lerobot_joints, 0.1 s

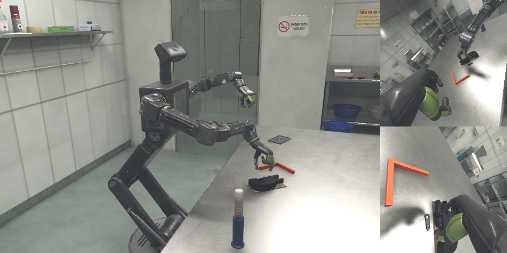R joints 74 13 -92 83 37 -81 68, 558 -27 69, 1 -24 -97, 100 7 -1, 34, tips 15 13 124, 15 80 125, 6 44 74, -9 40 66, -21 39 59. L joints -21 85 37 124 102 -57 -9, 400 302 287, 16 -14 -98, -75 63 -21, 16, tips 17 -25 106, 17 -69 107, 6 -44 74, -10 -40 66, -21 -39 59. Torso joints 396. Base. Camera 762 -1513 749, -36 89 -30, 93 37 -2
{"right_j1.pos": 74.3, "right_j2.pos": 13.1, "right_j3.pos": -92.5, "right_j4.pos": 83.1, "right_j5.pos": 36.5, "right_j6.pos": -81.2, "right_j7.pos": 68.4, "right_grip.pos": 35, "right_thumb_x.pos": 15.0, "right_thumb_y.pos": 13.5, "right_thumb_z.pos": 124.2, "right_index_x.pos": 15.2, "right_index_y.pos": 80.4, "right_index_z.pos": 125.3, "right_middle_x.pos": 6.4, "right_middle_y.pos": 43.6, "right_middle_z.pos": 74.2, "right_ring_x.pos": -9.5, "right_ring_y.pos": 40.4, "right_ring_z.pos": 65.6, "right_little_x.pos": -21.0, "right_little_y.pos": 39.2, "right_little_z.pos": 59.4, "left_j1.pos": -21.1, "left_j2.pos": 85.3, "left_j3.pos": 37.2, "left_j4.pos": 123.7, "left_j5.pos": 102.5, "left_j6.pos": -57.2, "left_j7.pos": -9.1, "left_grip.pos": 16, "left_thumb_x.pos": 16.8, "left_thumb_y.pos": -25.3, "left_thumb_z.pos": 106.5, "left_index_x.pos": 17.1, "left_index_y.pos": -68.5, "left_index_z.pos": 107.4, "left_middle_x.pos": 6.0, "left_middle_y.pos": -43.5, "left_middle_z.pos": 74.2, "left_ring_x.pos": -9.7, "left_ring_y.pos": -40.3, "left_ring_z.pos": 66.0, "left_little_x.pos": -20.8, "left_little_y.pos": -39.0, "left_little_z.pos": 59.3, "t1.pos": 396.3, "forward.pos": 0.0, "left.pos": 0.0, "turn_left.pos": 0.0}

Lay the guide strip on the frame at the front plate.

{"right_j1.pos": 75.2, "right_j2.pos": 14.8, "right_j3.pos": -94.5, "right_j4.pos": 85.7, "right_j5.pos": 36.6, "right_j6.pos": -76.4, "right_j7.pos": 64.2, "right_grip.pos": 35, "right_thumb_x.pos": 15.1, "right_thumb_y.pos": 13.1, "right_thumb_z.pos": 124.2, "right_index_x.pos": 15.2, "right_index_y.pos": 80.7, "right_index_z.pos": 125.3, "right_middle_x.pos": 6.4, "right_middle_y.pos": 43.6, "right_middle_z.pos": 74.3, "right_ring_x.pos": -9.5, "right_ring_y.pos": 40.3, "right_ring_z.pos": 65.6, "right_little_x.pos": -20.9, "right_little_y.pos": 39.2, "right_little_z.pos": 59.7, "left_j1.pos": -21.0, "left_j2.pos": 85.5, "left_j3.pos": 37.3, "left_j4.pos": 123.6, "left_j5.pos": 102.7, "left_j6.pos": -57.4, "left_j7.pos": -9.0, "left_grip.pos": 17, "left_thumb_x.pos": 17.3, "left_thumb_y.pos": -24.9, "left_thumb_z.pos": 106.1, "left_index_x.pos": 17.0, "left_index_y.pos": -68.7, "left_index_z.pos": 107.3, "left_middle_x.pos": 6.6, "left_middle_y.pos": -43.4, "left_middle_z.pos": 74.3, "left_ring_x.pos": -9.8, "left_ring_y.pos": -40.3, "left_ring_z.pos": 66.1, "left_little_x.pos": -20.7, "left_little_y.pos": -39.3, "left_little_z.pos": 59.0, "t1.pos": 394.1, "forward.pos": 0.0, "left.pos": -0.2, "turn_left.pos": 0.0}
